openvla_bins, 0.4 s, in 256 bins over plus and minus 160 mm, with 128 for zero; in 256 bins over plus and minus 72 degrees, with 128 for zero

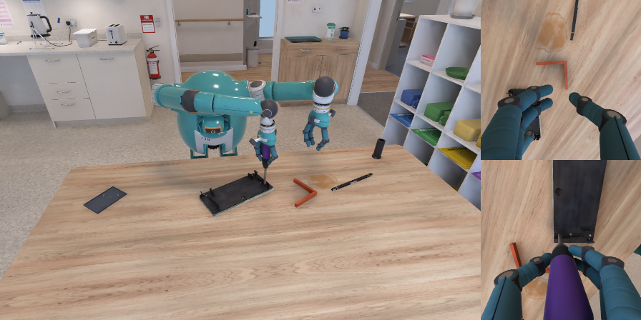R 108 -3 1194, 2 79 61, -61 -47 63, 24, tips 0 -20 144, 12 19 146, -12 22 146. L 293 -60 1120, 0 84 55, 53 47 -71, 24, tips 0 21 145, 12 -20 147, -12 -20 147. Base. Camera 1586, 0 -84 -55

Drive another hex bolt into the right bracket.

128 134 131 128 128 128 18 128 128 128 128 128 128 128 128 128 128 128 128 128 128 128 49 128 128 128 128 128 128 128 128 128 128 128 128
